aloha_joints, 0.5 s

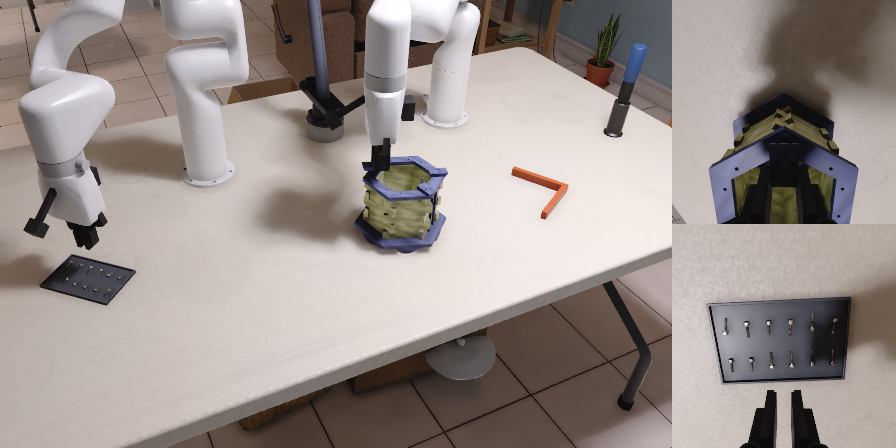R joints -8 -5 -42 147 -6 38 0, 302 -618 851, 0 0 -100, -72 -69 0, 11. L joints 45 14 3 107 0 59 -61, 415 -63 943, -1 0 -100, -94 33 1, 19. Camera 1307 -566 1572, -72 33 -62, 42 91 0
[0.784, 0.239, 0.054, 1.875, -0.006, 1.025, -1.070, 0.22, -0.137, -0.091, -0.741, 2.559, -0.101, 0.656, 0.008, 0.12]

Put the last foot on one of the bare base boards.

[0.783, 0.246, 0.054, 1.882, -0.007, 1.012, -1.070, 0.11, -0.137, -0.094, -0.740, 2.562, -0.106, 0.653, 0.011, 0.12]
